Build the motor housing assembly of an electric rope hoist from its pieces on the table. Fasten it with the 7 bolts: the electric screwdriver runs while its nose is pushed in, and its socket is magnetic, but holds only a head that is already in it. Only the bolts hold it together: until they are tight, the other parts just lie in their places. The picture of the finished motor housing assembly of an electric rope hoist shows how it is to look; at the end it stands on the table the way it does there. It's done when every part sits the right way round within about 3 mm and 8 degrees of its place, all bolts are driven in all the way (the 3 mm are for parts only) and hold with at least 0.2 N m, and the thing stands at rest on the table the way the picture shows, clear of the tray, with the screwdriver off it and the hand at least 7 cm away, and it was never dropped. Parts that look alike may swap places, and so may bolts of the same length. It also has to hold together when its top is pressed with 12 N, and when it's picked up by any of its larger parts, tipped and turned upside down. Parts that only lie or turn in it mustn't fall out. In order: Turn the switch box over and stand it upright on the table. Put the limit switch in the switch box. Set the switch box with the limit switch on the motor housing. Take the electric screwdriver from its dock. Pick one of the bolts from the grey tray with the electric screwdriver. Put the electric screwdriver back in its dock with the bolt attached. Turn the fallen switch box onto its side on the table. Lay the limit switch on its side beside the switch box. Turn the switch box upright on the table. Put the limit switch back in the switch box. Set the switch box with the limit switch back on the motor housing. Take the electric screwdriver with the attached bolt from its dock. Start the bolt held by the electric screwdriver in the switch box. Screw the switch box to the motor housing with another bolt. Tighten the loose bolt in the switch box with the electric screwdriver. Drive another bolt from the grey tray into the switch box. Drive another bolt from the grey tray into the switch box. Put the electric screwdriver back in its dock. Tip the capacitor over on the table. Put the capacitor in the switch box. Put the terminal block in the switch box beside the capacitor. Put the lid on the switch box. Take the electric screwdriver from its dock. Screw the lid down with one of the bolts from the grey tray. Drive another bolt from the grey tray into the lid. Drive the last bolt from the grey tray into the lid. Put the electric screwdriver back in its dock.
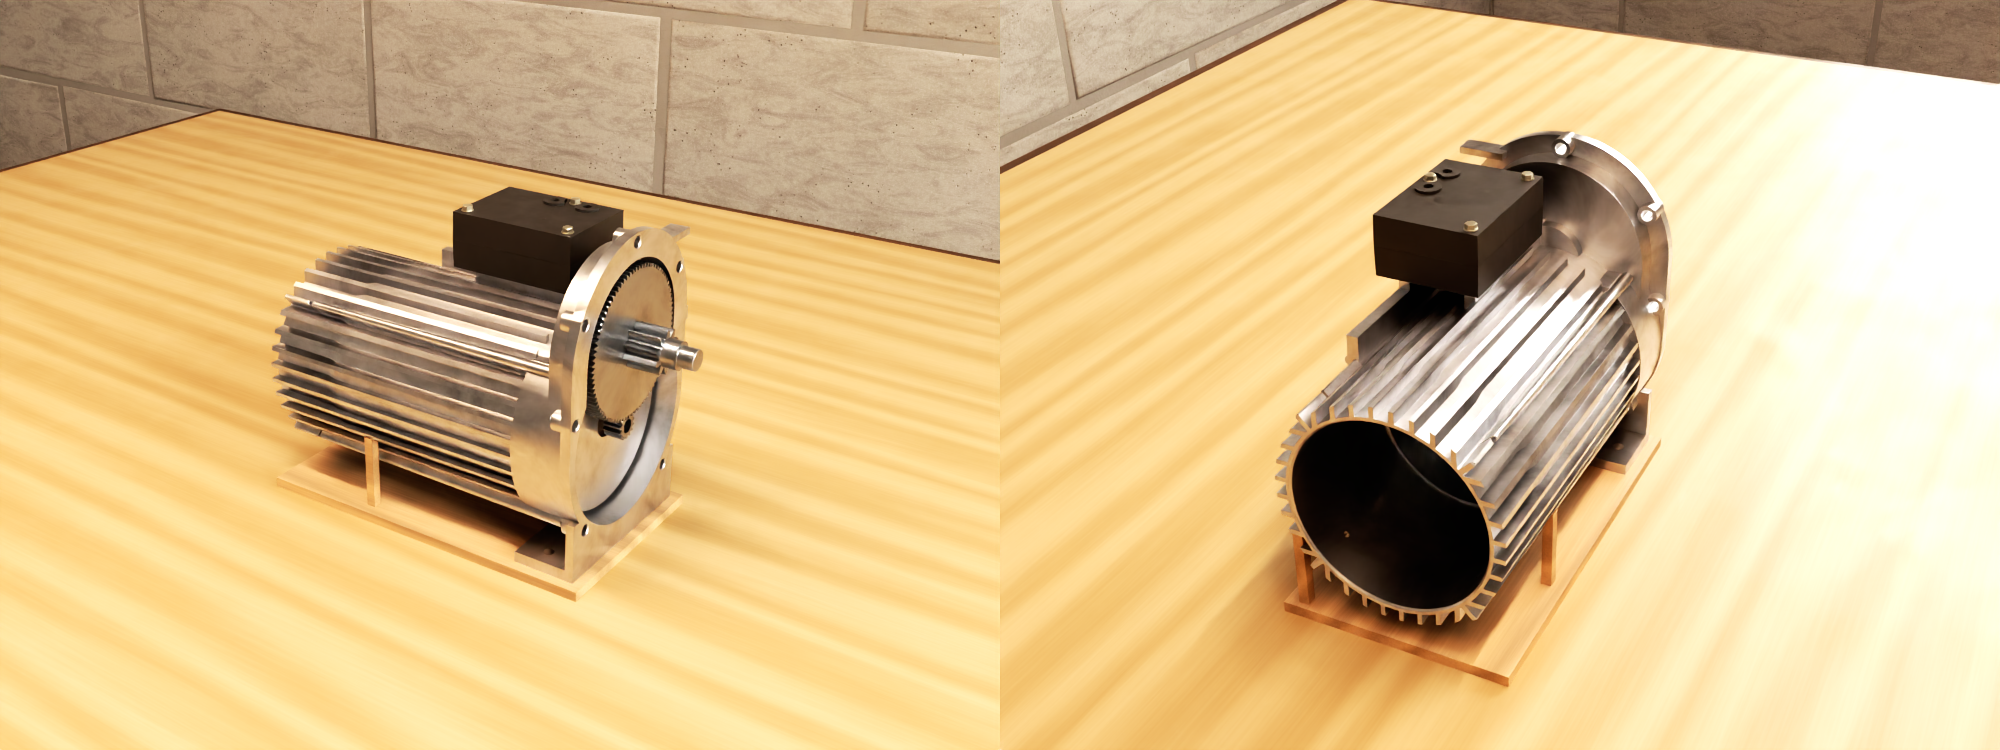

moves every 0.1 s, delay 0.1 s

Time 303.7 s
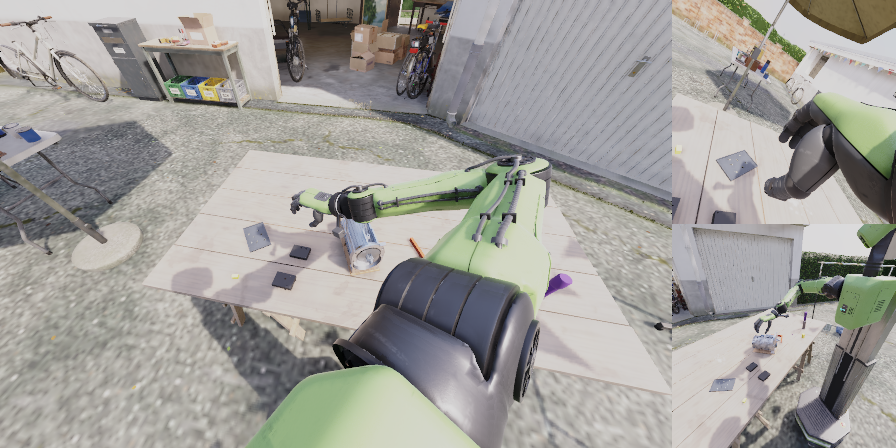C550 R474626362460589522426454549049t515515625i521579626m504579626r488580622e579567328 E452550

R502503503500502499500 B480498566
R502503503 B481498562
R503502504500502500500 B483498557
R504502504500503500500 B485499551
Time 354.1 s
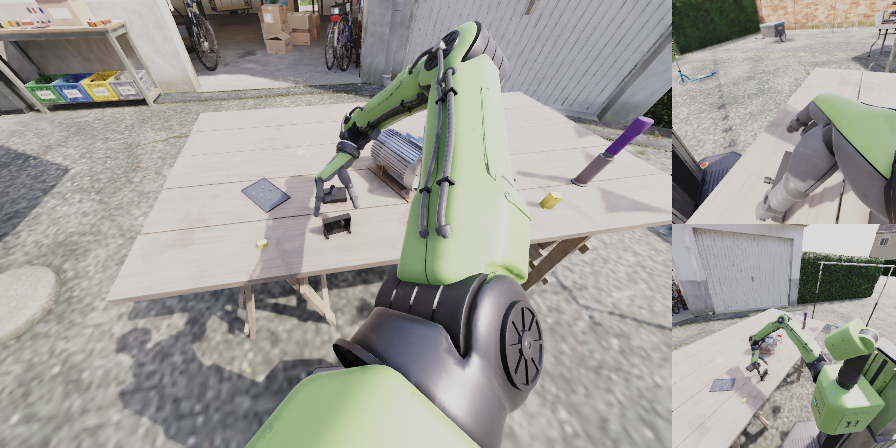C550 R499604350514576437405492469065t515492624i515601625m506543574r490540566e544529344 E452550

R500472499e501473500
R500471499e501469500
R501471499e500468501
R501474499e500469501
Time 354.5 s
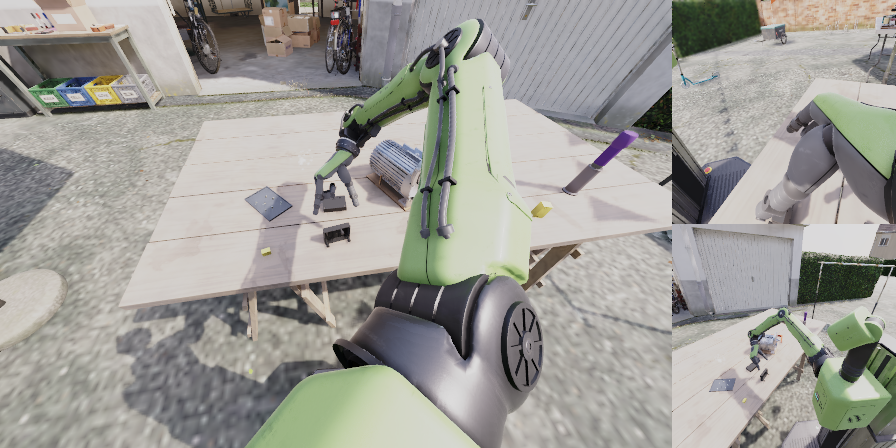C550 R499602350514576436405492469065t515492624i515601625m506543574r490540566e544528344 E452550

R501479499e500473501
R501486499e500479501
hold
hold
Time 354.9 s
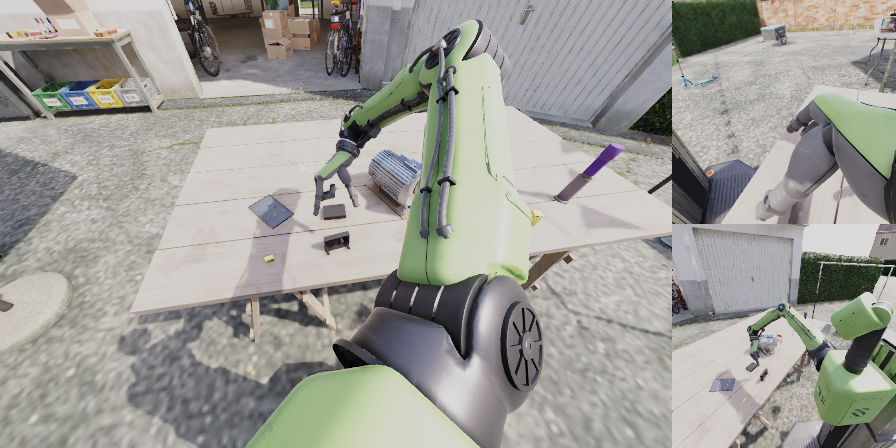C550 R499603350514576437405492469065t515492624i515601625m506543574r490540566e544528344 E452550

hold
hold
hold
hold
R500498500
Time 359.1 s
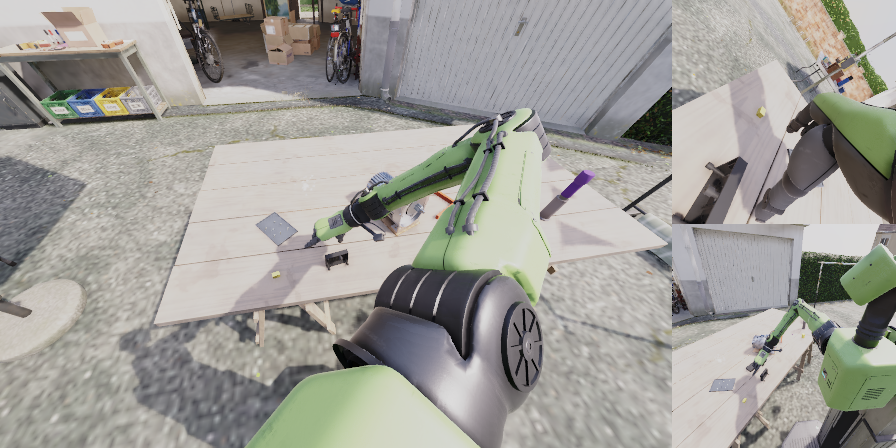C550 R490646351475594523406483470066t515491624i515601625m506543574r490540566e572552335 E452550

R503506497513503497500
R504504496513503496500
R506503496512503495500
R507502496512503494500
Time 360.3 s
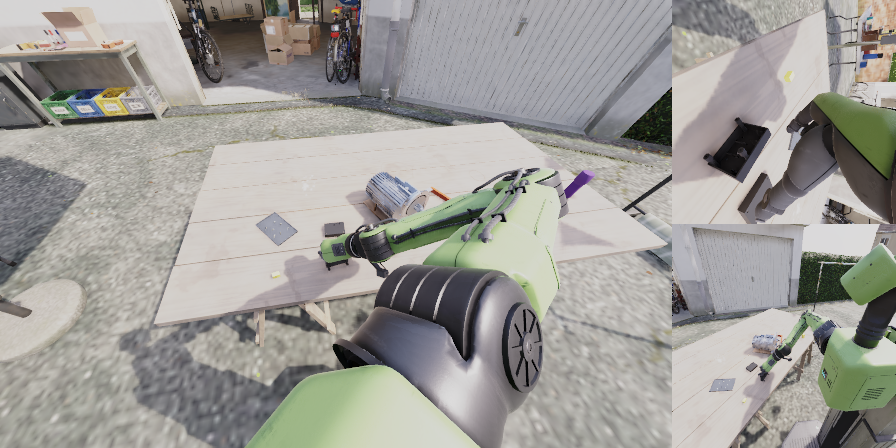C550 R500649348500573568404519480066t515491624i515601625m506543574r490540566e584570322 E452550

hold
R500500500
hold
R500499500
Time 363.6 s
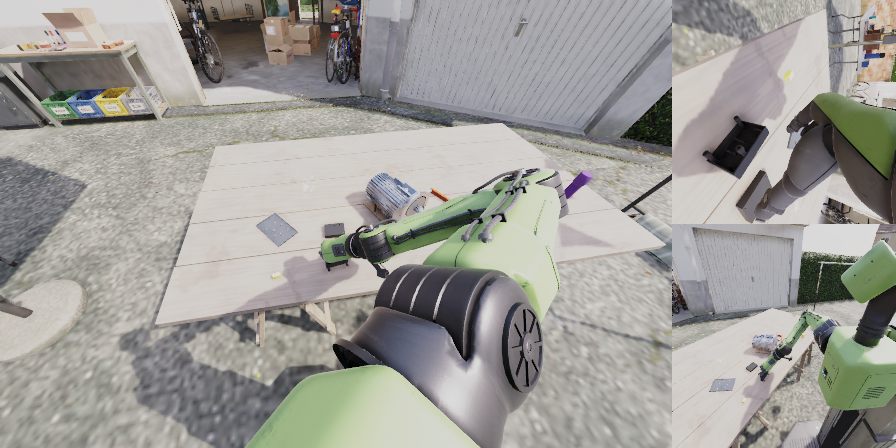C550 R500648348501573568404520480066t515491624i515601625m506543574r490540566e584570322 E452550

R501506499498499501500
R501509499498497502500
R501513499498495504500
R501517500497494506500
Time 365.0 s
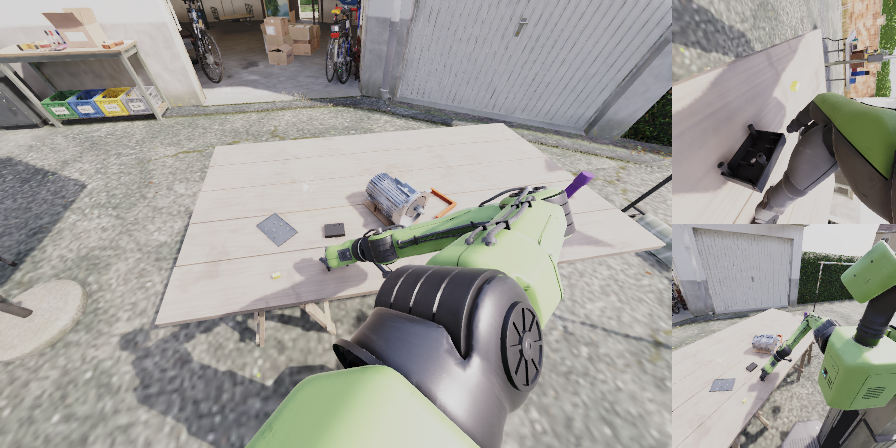C550 R500657347488576563405510470066t515491624i515601625m506543574r490540566e587575317 E452550

R501508499499498504500
R502512500499496507500
R502512500500497507500
R501511500501499507500
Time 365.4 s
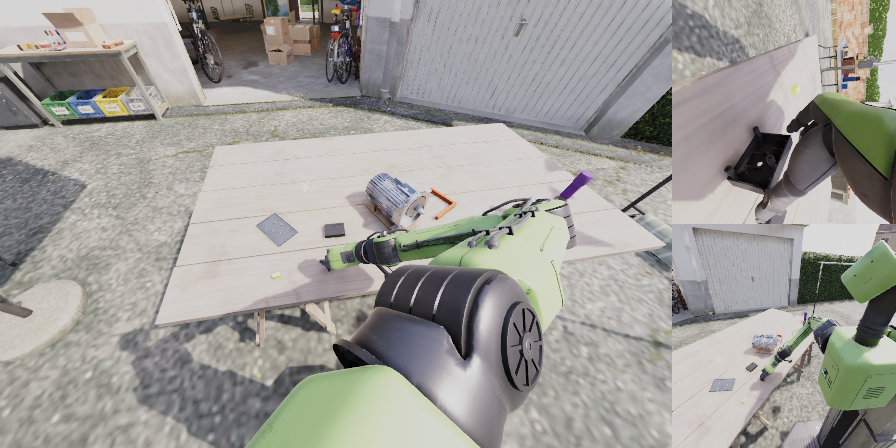C550 R500661347480576562406503466066t515491624i515601625m506543574r490540566e589579313 E452550

R500509500502500505500
R500506500502500503500
R500503500501500502500
hold
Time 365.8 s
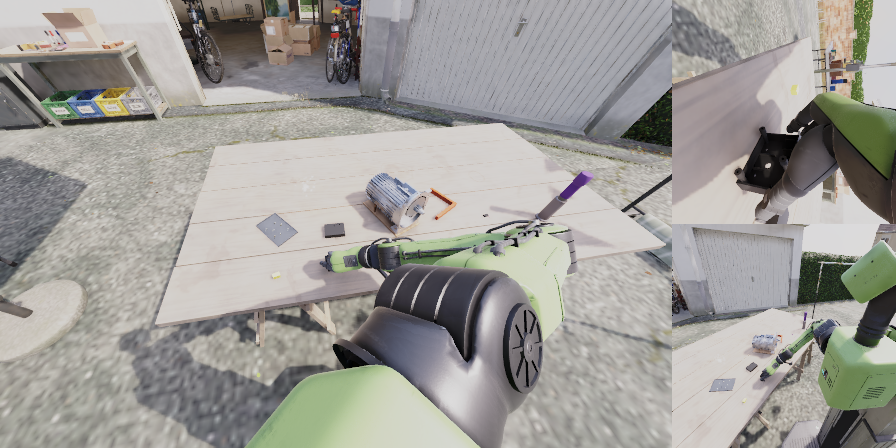C550 R500664347475573564406498466066t515491624i515601625m506543574r490540566e590586306 E452550

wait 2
Rt500502500i500499500
Rt500506500i500496500
Ri500498500
Rt500505500i500501499
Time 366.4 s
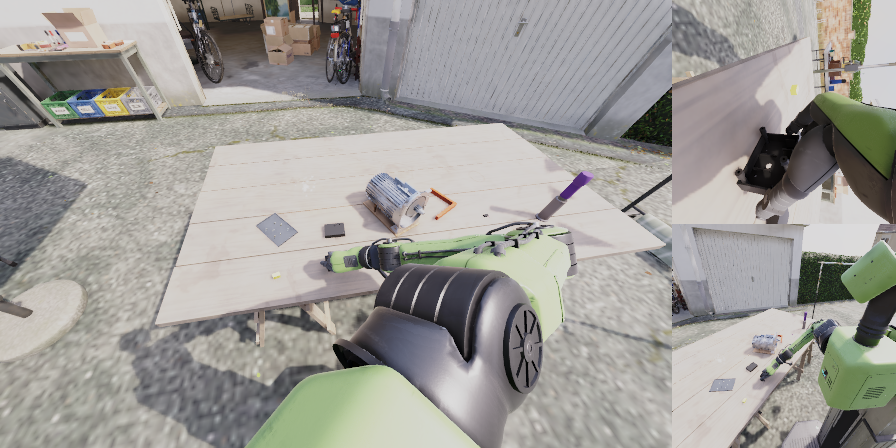C550 R500664347475573564406497466061t516494624i515596627m506543574r490540566e590587305 E452550

Ri500503498
Ri500504498
Rt500502500i500507498
Rt500507501i500503500m500500499r500500499
Rt500509501i500499500m500500497r500500497
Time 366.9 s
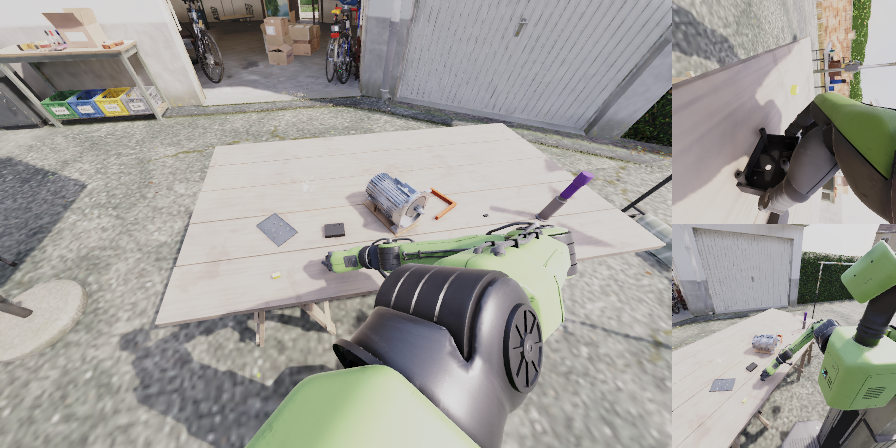C550 R500664347475573564406497466054t516500624i515595627m506543574r490540566e590587305 E452550

Rm500500497
Rt500506500i500496501m500500497r500500497
Rm500500497r500500497
Ri500495501m500500497
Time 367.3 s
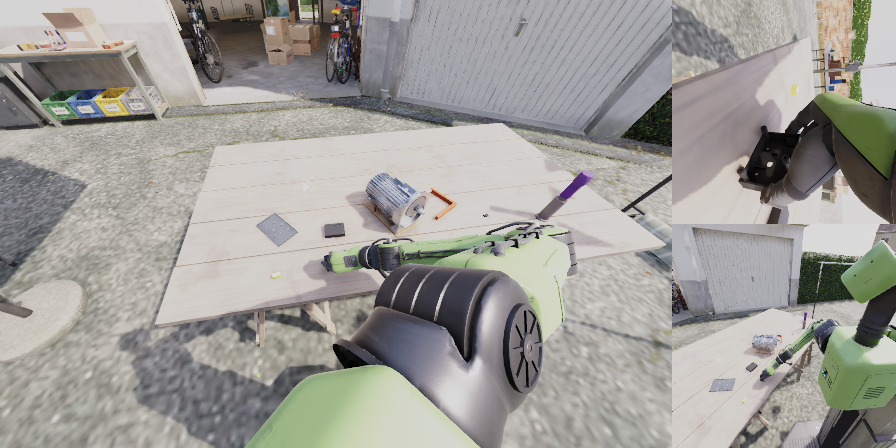C550 R500664347475573564406497466049t516505625i515596627m506543570r490540562e591587305 E452550

Rm500500497r500500497
Rm500500497
Rm500500497r500501497
hold
Rm500501498
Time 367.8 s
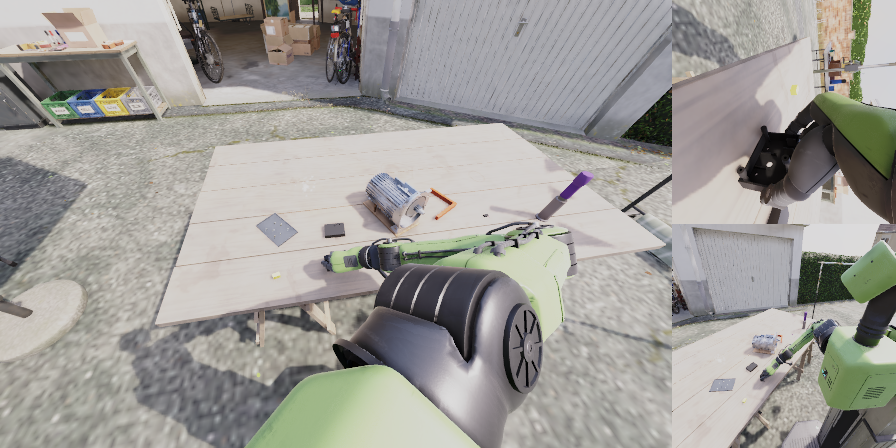C550 R500664347475573564406497466049t516505625i515595627m506543565r490541558e590587305 E452550

Rr500501499
hold
Rr500501499
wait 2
R500498500500500499500
R500496500499500498500
R499491500498500495500
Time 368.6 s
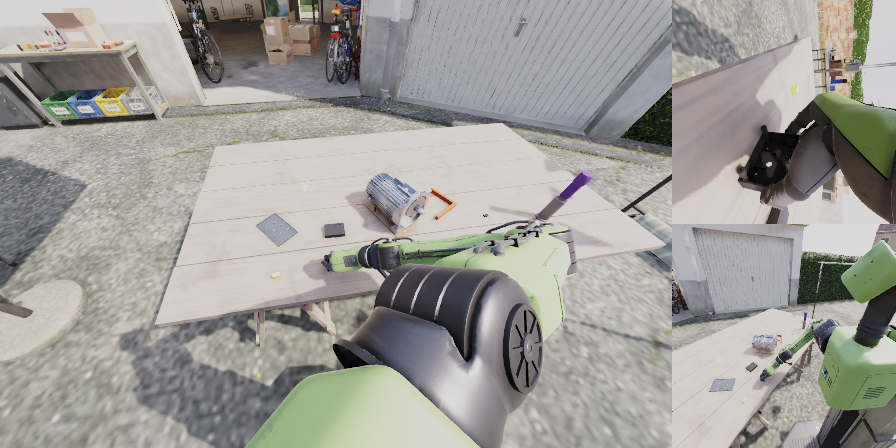C550 R500663348476573564406498466050t516505625i515595627m506544564r490543556e590586306 E452550

R499486500498502492500
R497481500500505489500
R497475500503507488500
R498479500503506491500t499505500
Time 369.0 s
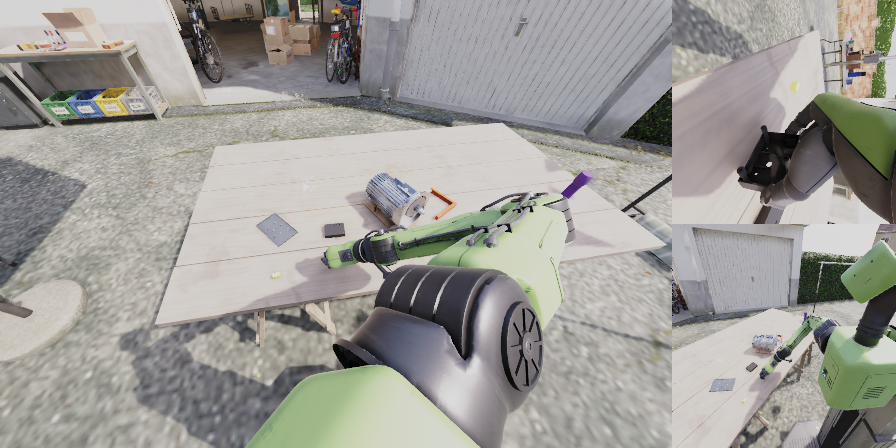C550 R500657347489576564405510471050t516505625i515595627m506544564r490543556e588577315 E452550

R500490499
hold
Rt500505500
R500500500500501500500
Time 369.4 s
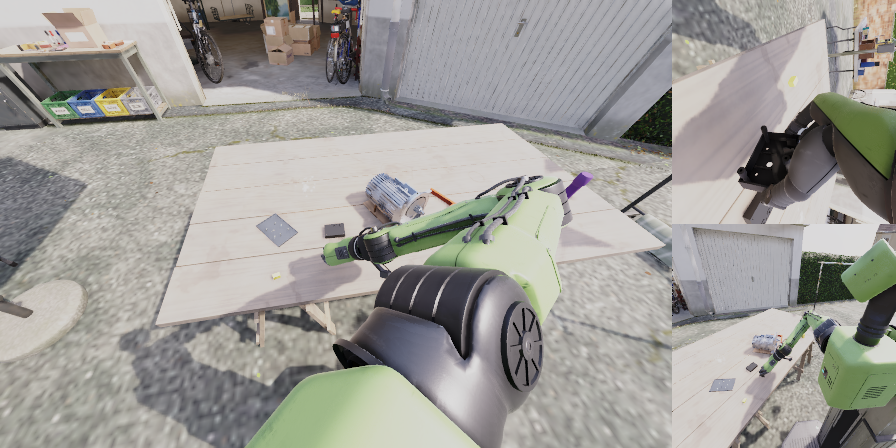C550 R500653347496575565405516475050t515505625i515595627m506544564r490543556e586572320 E452550

R499500501
hold
hold
Rt501506500
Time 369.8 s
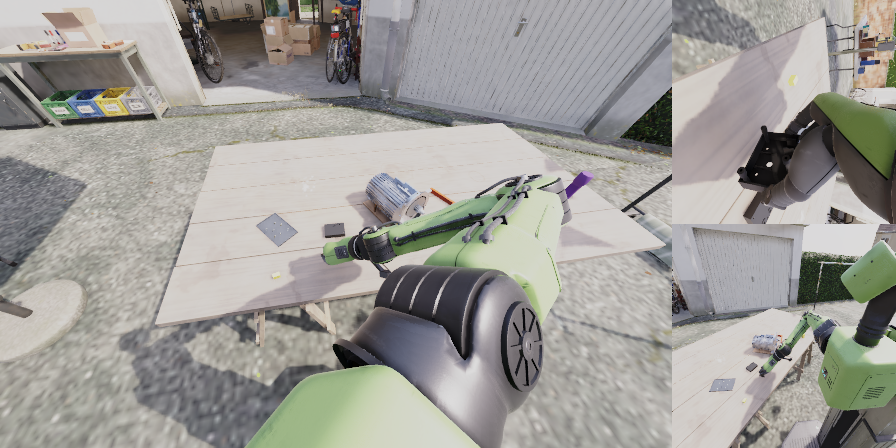C550 R500653348496576565404516476050t515505625i515595627m506544564r490543556e586571321 E452550

hold
hold
Ri500494500
hold
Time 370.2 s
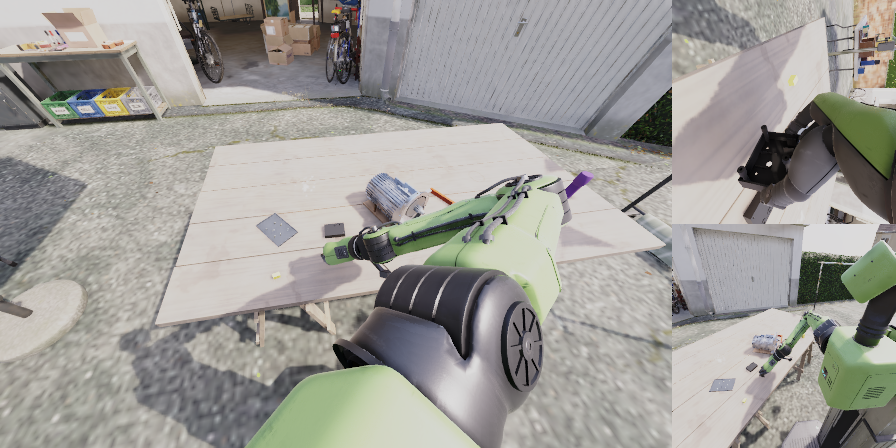C550 R500653348496575565404516476050t516505625i515595627m506544564r490543556e585571321 E452550

Rt500506500
Rt500507500i500494501
Rt500508500
Rt500507500i500493501
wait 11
B499500501
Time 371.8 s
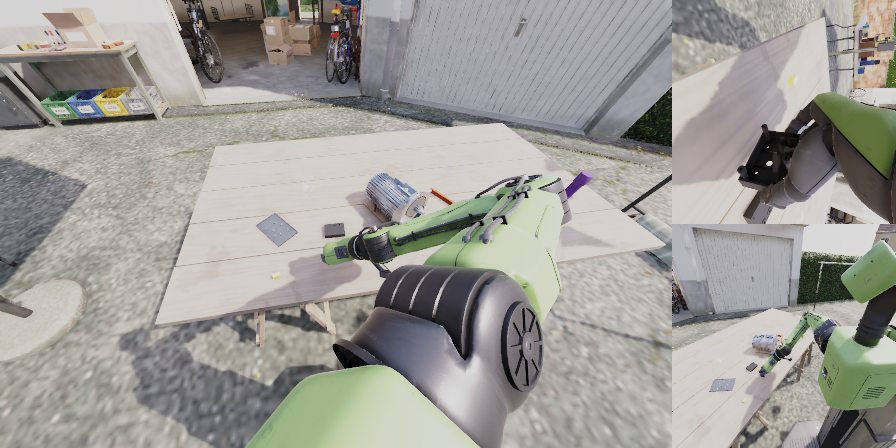C550 R500653348496575565404516476049t516506625i515594626m506544564r490543556e585571321 E452550

R499499499500499500500t499507500 B496500505
R497498499500498501500 B490500512
R496496498500497501500 B484500519
R495495497500497501500t500507500 B478499526
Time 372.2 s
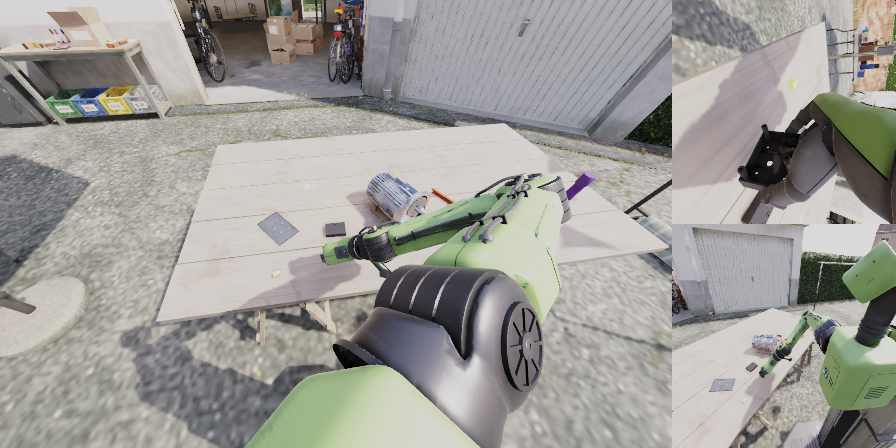C550 R500652347495576565405516474049t515506624i515595626m506544564r490543556e586571320 E452550

R494495497500497501500 B472499533
R494495498500497501500 B467499538
R495495498500497501500 B462499544
R494495497500496501500 B457498551
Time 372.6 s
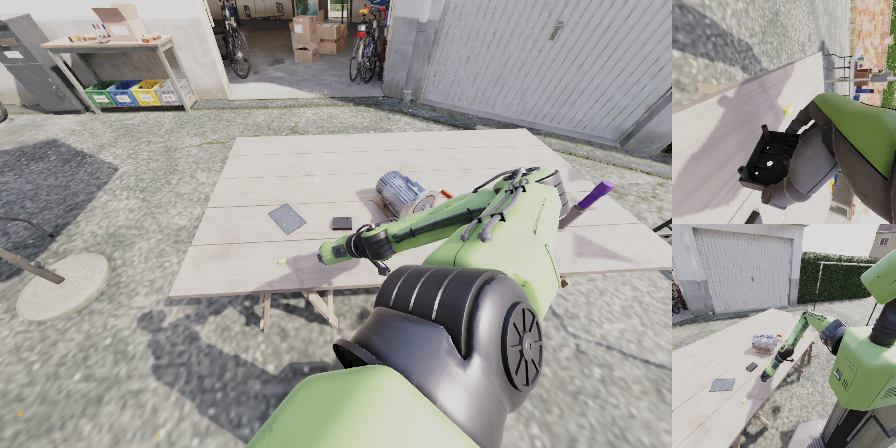C550 R497650347491576565406515470049t515506624i515595626m506544564r490543556e584569323 E452550

R494495497500496501500t501507500 B453497557
R495495498500497501500 B448497561
R495496498500498501500 B444497563
R497496497500498501500t500507500 B441496568
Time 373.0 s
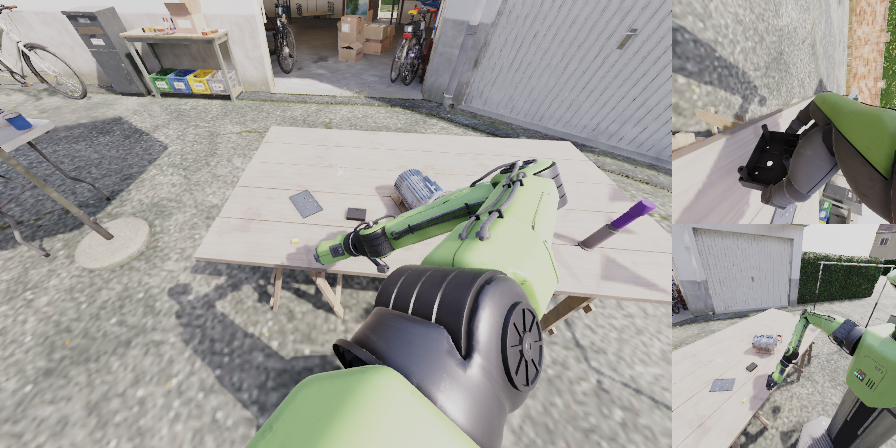C550 R495648346487576564407514465049t515506624i515594626m506544564r490543556e583567325 E452550

R497496498500497501500 B438496573
R496497499 B436495574
R497498499500498500500 B433495578
R497497498 B432495579
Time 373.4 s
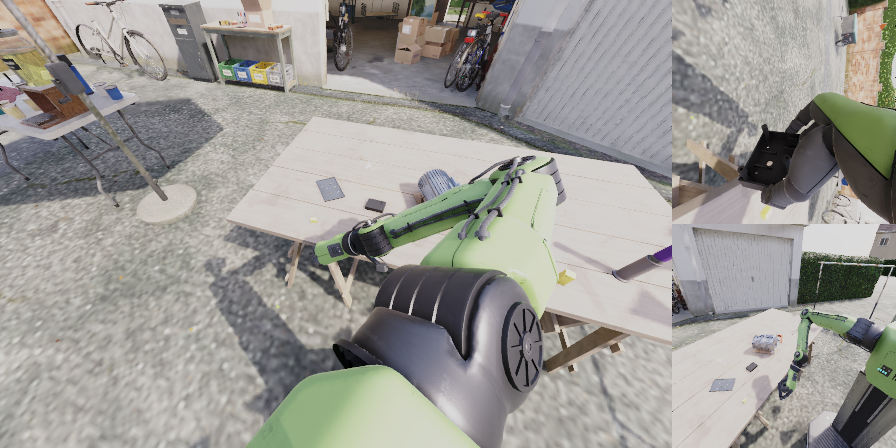C550 R493647345484575564408512462049t516506624i515594626m506544564r490543556e582565326 E452550

R499498499500499500500 B431495580
R499499500500499501500 B430494582
R499499500499499501500 B429494583
B429494581
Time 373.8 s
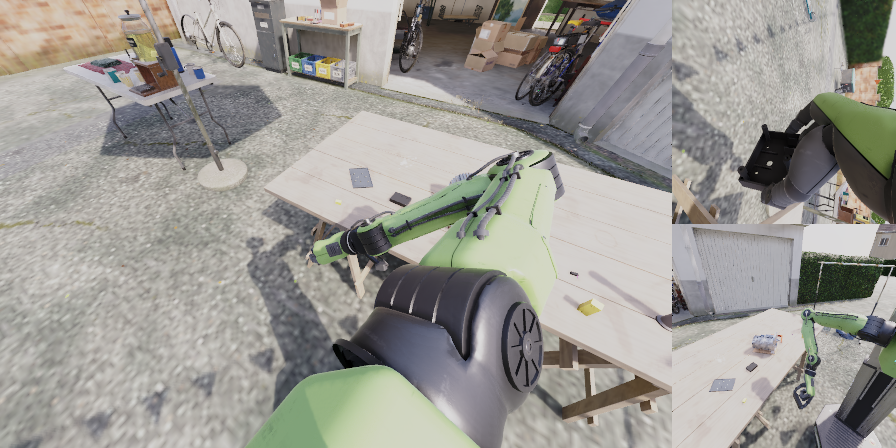C550 R492646345482575563409512460049t516506624i515594626m506544564r490543556e581564327 E452550

R501500500500500500500 B431494579
R501502501 B432495578
R501502502 B434495575
R502502502500501499500 B436495574
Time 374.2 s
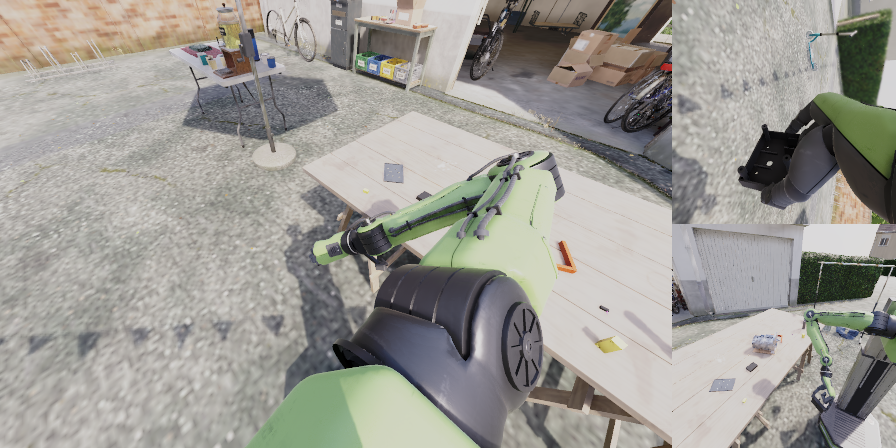C550 R492646345482576563409512460049t516506624i515594626m506544564r490543556e581564327 E452550

B439495572
R502502501500501500500 B442495567
R503503502500502500500 B446496561
R505504502500503500500 B450496556
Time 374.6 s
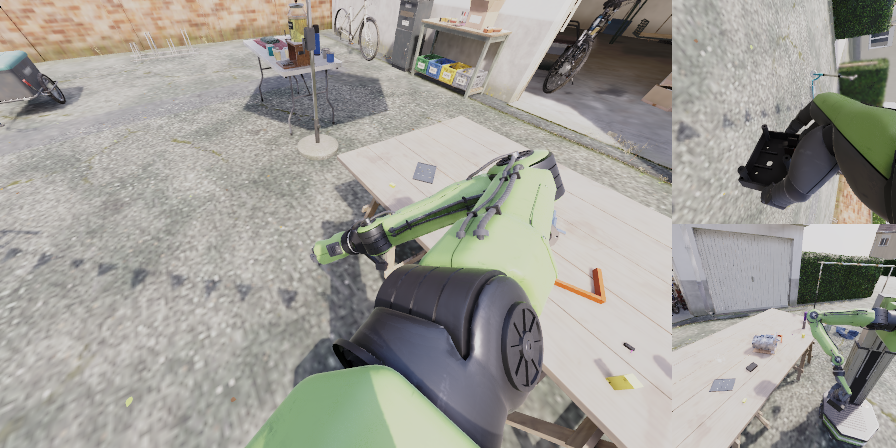C550 R492647345483576563409512461049t516506624i515594626m506544564r490543556e581564327 E452550

R505504502501503500500 B454497552
R504504503501503499500 B458497546
R505504503500503499500 B464498539
R505505502500503499500 B469498532
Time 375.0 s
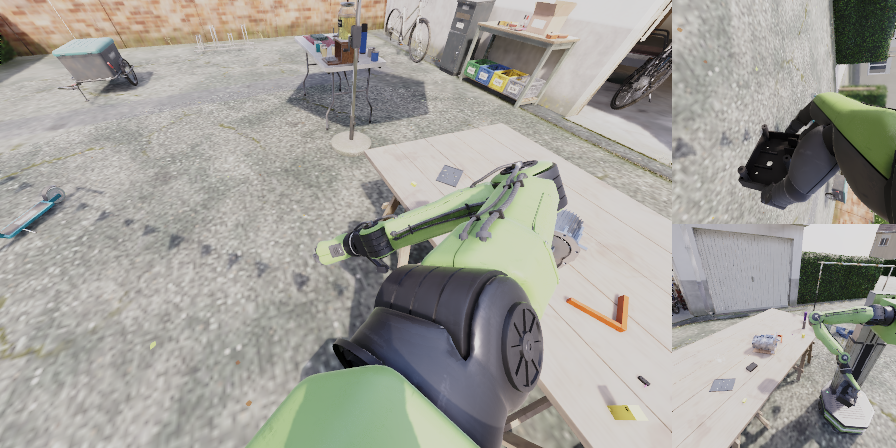C550 R494648346487575565407513465049t516506624i515594626m506544564r490543556e583567325 E452550

R505505502500503499500 B474499526
R506505502500503499500 B480499519
R506505502500504499500 B486499513
R505505502500504499500 B492499508
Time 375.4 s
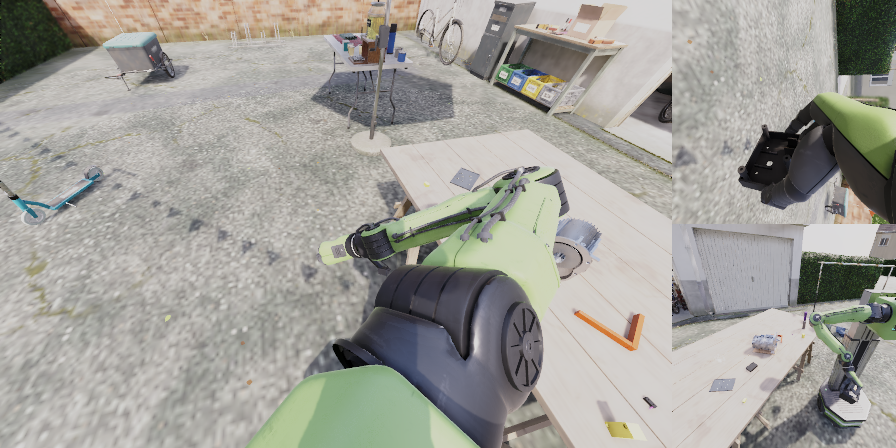C550 R497650347491575565406515470049t516506624i515594626m506544564r490543556e584569323 E452550

R504504503500503499500
R505504502500503499500 B500499497
R505504501500503499500 B500499491
R506503500500503499500 B500499483
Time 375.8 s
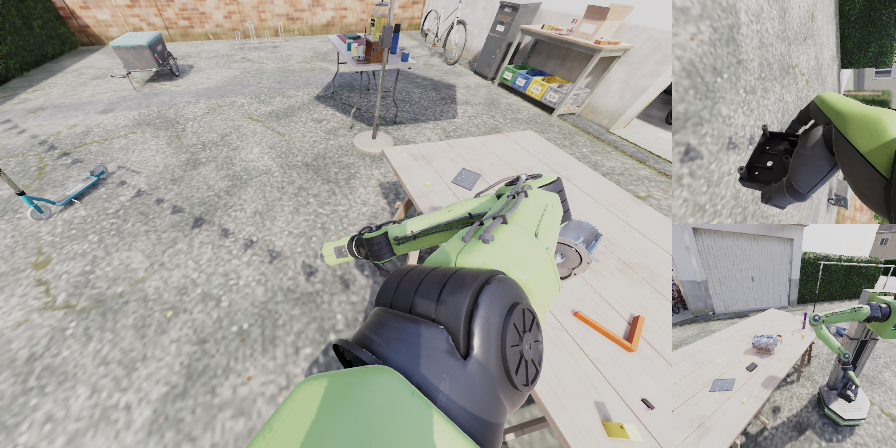C550 R500652348495575566405516475049t516506624i515594626m506544564r490543556e586572320 E452550

R507503500500503499500 B500499475
R508504501500504498500 B500499468
R508505501500504498500 B500499461
R507504501499504499500 B500499454
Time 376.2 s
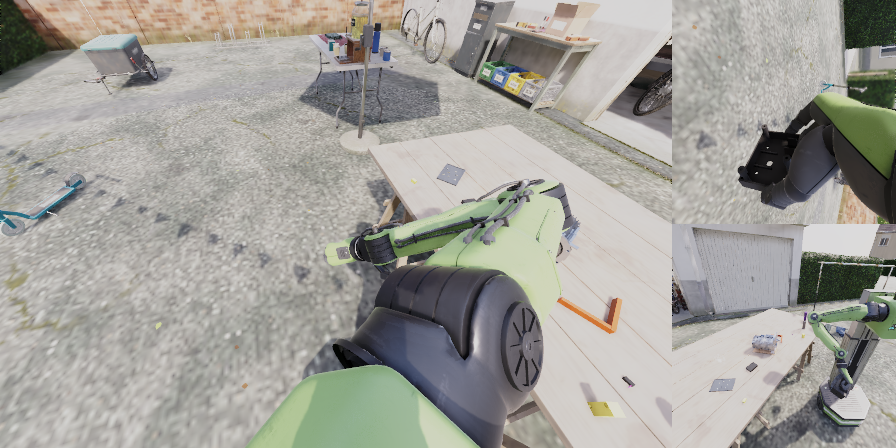C550 R503654348500575566404518480049t516506624i515594626m506544564r490543556e586573319 E452550

R507503500499504499500 B500499448
R507503500500503498500 B500499442
R506503500500503498500 B500499437
R506503500500503499500 B499499432
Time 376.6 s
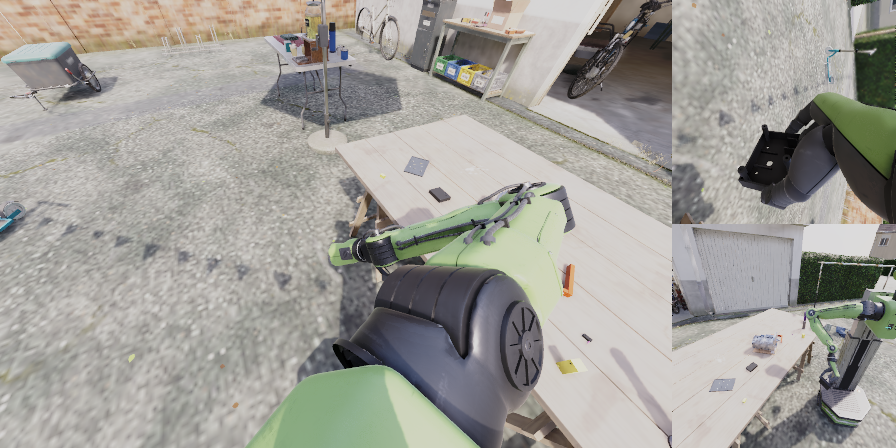C550 R506656348506576565403520485049t516506624i515594626m506544564r490543556e587574318 E452550

R505502500500503499500 B499499428
R505501500500503499500 B499499424
R504501499500502499500 B499499422
R503501499500501499500 B499499420
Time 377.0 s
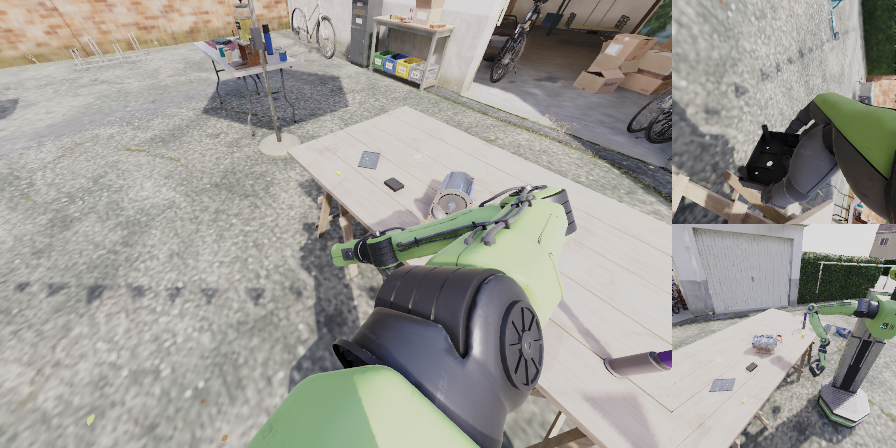C550 R509657349510576564403522490049t516506624i515594626m506544564r490543556e587574317 E452550

R503501500500501499500 B499499419
B499499418
R501500500500501500500 B499499418
B499499418
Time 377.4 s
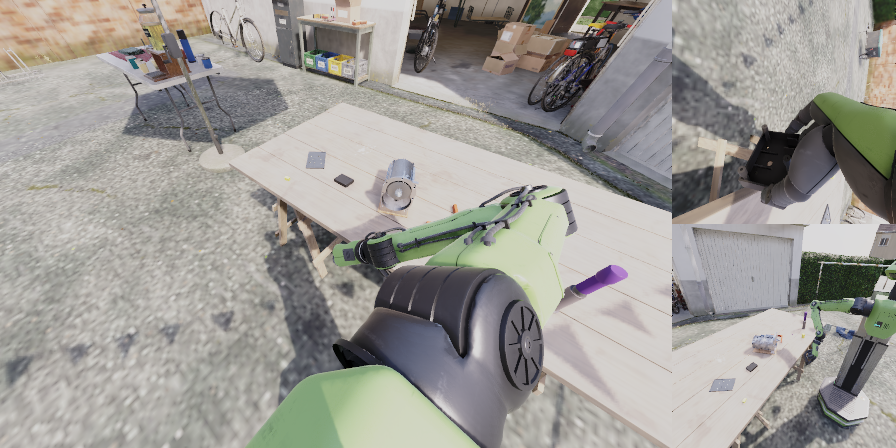C550 R510658349512576564403523491049t516506624i515594626m506544564r490543556e588574317 E452550

B499499420
R499499500 B499498422
R498499500500499500500 B498498425
R497499500500498501500 B498498428
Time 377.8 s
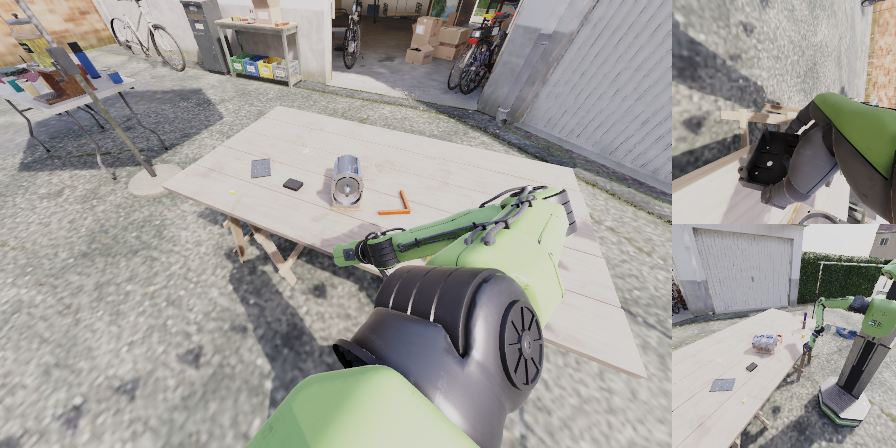C550 R510658349513576564403523492049t516506624i515594626m506544564r490543556e587574317 E452550

R497499500 B499498431
R497498500501499501500 B500498436
R495498499501498501500t499507500 B499498442
R494497499500497501500 B499498447
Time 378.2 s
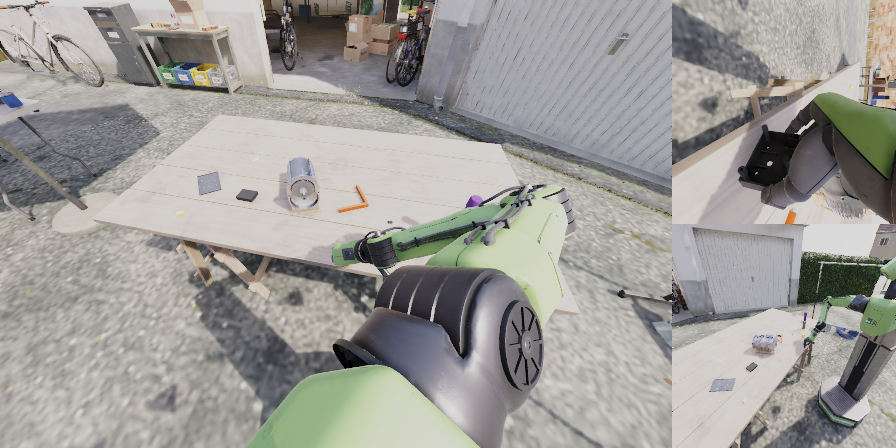C550 R509657349510576564403522490049t516506624i515594626m506544564r490543556e587575317 E452550

R494497499500497501500 B499498452
R494497500500497501500t500507500 B500498460
R493497500501497501500t501507500 B500498467
R492496499501496501500 B500498474
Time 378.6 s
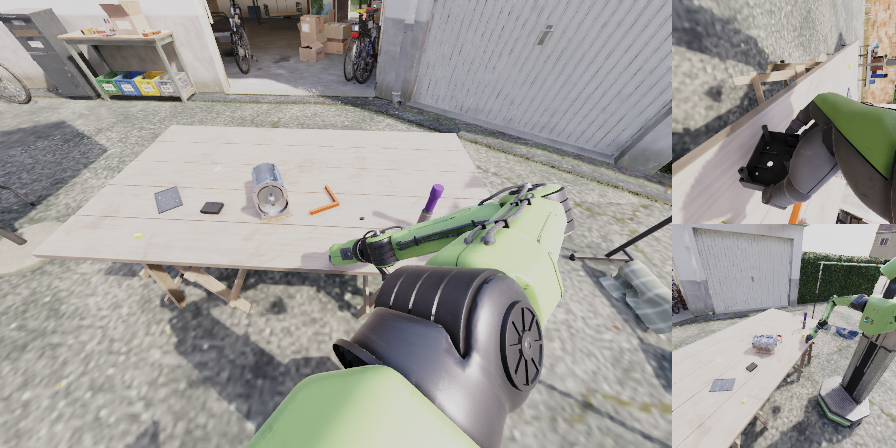C550 R506656349506576565403520485049t515506624i515594626m506544564r490543556e587574318 E452550

R492496499500496502500 B499498481
R493496499500496502500 B499498488
R493496499500496501500
R494496499500497501500
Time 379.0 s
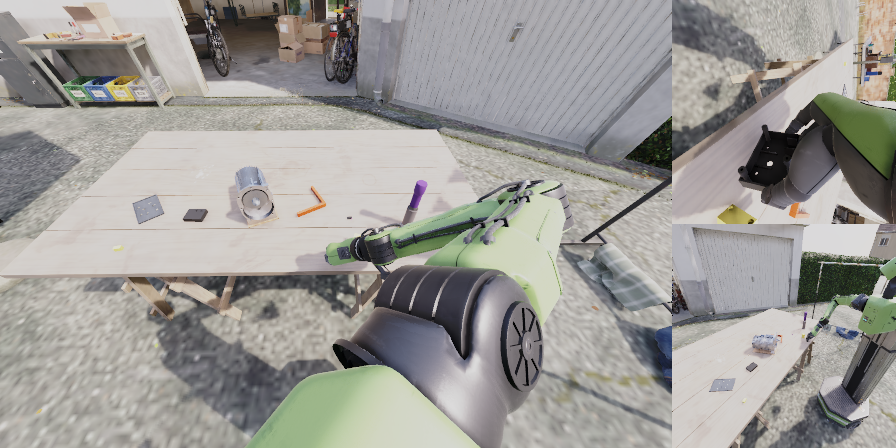C550 R503654348500575566404518480049t515506624i515594626m506544564r490543556e586573319 E452550

R495497499500498501500
R496498499500498501500
R498498500
hold
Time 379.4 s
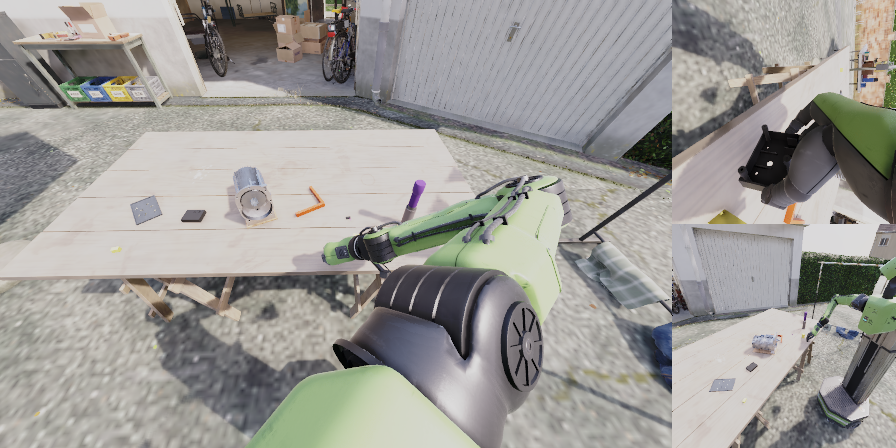C550 R501653348496576565404516476049t515506624i515594626m506544564r490543556e586572320 E452550

hold
hold
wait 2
B500500500
hold
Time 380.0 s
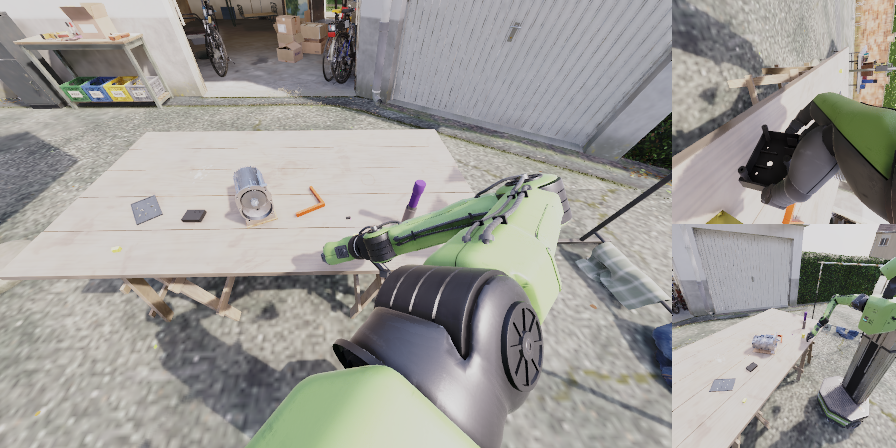C550 R500653348496575565404516476049t515506624i515594626m506544564r490543556e585571321 E452550

hold
R500500501499502501500
R499501503496504503500
R499503506493507506500
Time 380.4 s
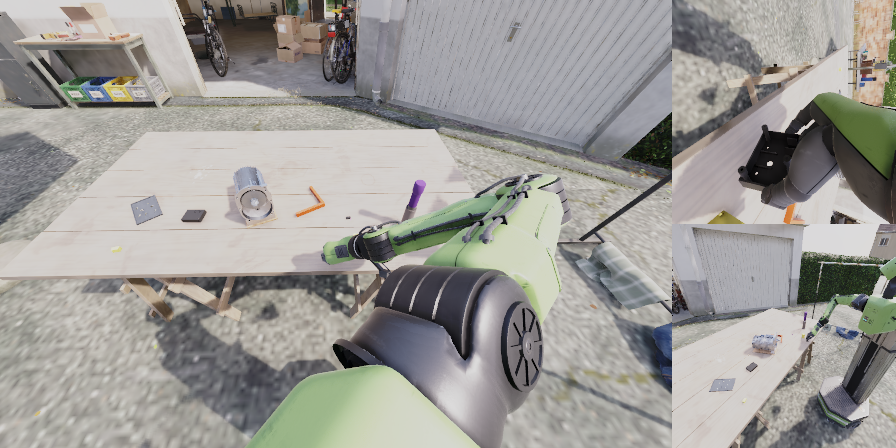C550 R500653348497576564404515477049t515506624i515594626m506544564r490543556e585571321 E452550

R500504509491510507500
R500504510490511508500
R499503510490511509500
R499503510490511509500
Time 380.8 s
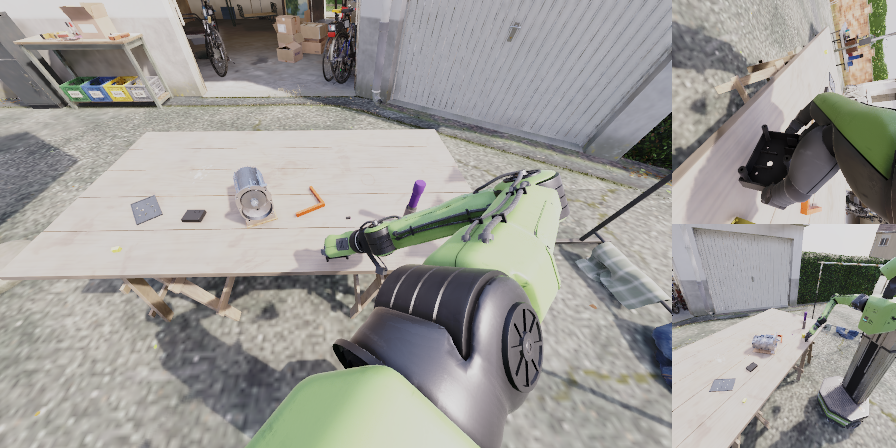C550 R500655352496584554400501491049t515506624i515594626m506544564r490543556e584570322 E452550

R500503510490511508500
R501502510489511508500
R500501510489511508500
R500501510490511508500
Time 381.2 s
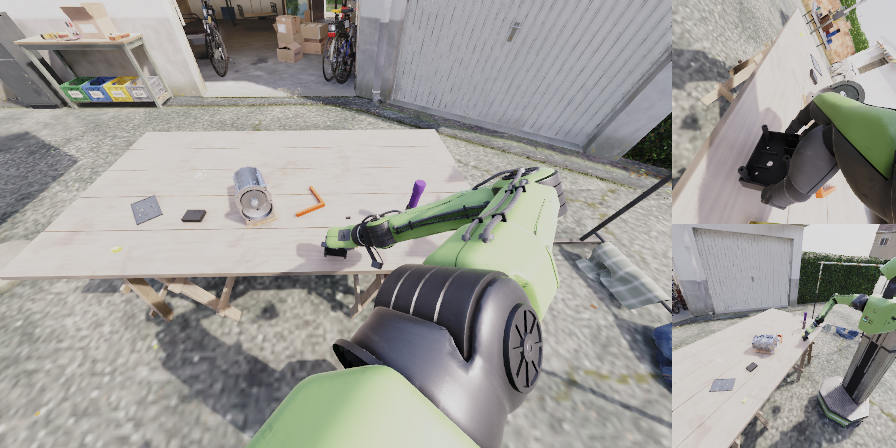C550 R500656355493592540401488509049t515506624i515594626m506544564r490543556e584569323 E452550

R500500511489511508500
R501499511489510509500
R500499510489510508500
R500499510489511508500
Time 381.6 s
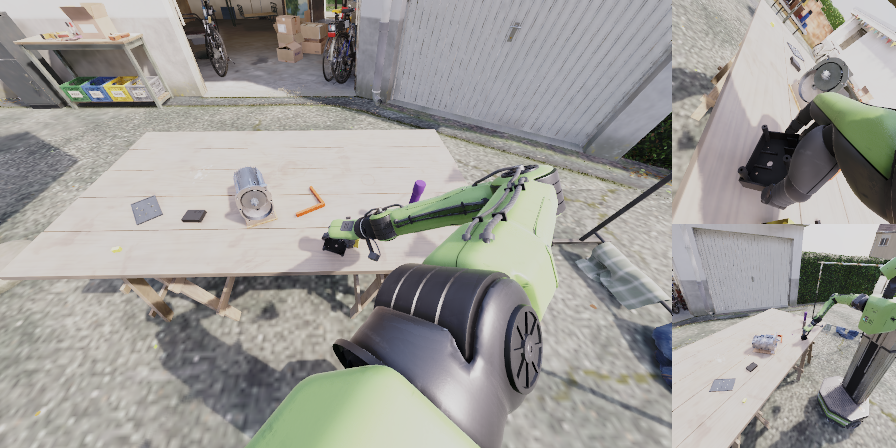C550 R500656360486596525406479527049t515506624i515594626m506544564r490543556e583569324 E452550

R500498510489511508500
R501497511489510508500
R502496511489510508500
R502496511488510508500
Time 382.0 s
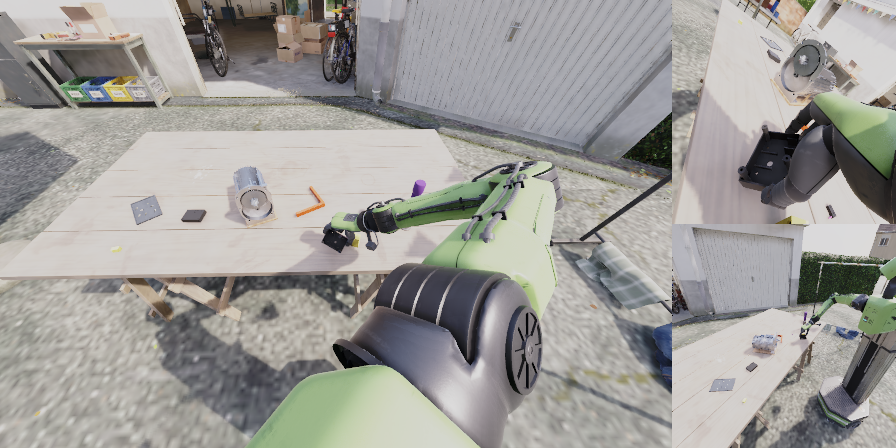C550 R499654364477597511415475546049t515506624i515594626m506544564r490543556e582568325 E452550

R502495511488510508500
R502495512488510508500
R502494512489510508500
R502494512488510507500
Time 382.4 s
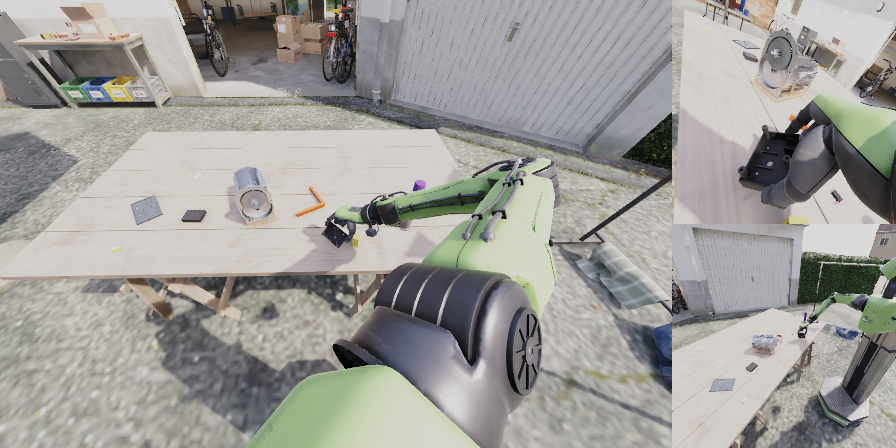C550 R500652368466594498426475563049t515506624i515594626m506544564r490543556e582567326 E452550

R503493512488510507500
R503493512488510508500
R503492511488510508500
R503492512488510507500
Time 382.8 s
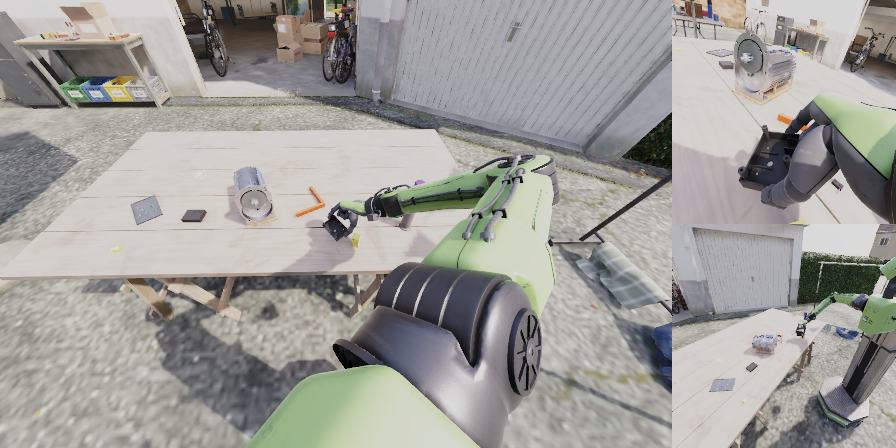C550 R501648374454588486440481578049t515506624i515594626m506544564r490543556e581566327 E452550

R503491512488510507500
R503490512487509508500
R504490512487509507500
R505490513488510507500
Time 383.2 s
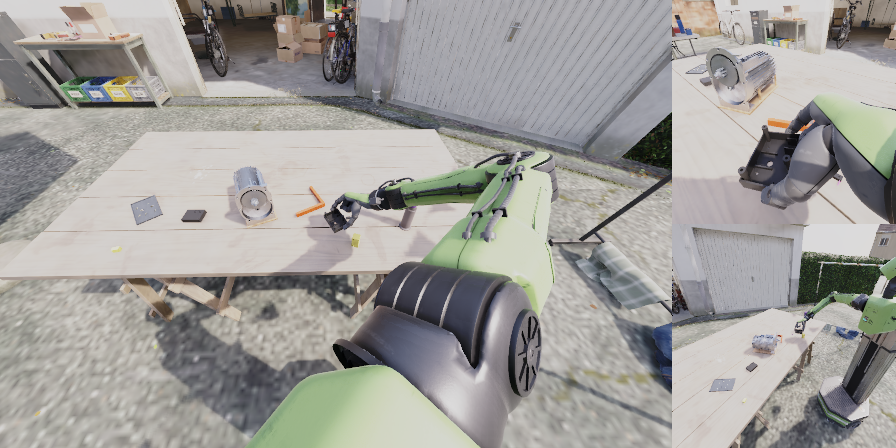C550 R502644379442578478454491588049t515506624i515594626m506544564r490543556e580565328 E452550

R505490512488510507500
R505491510489508507500
R504492508491506505500
R502495505494504503500
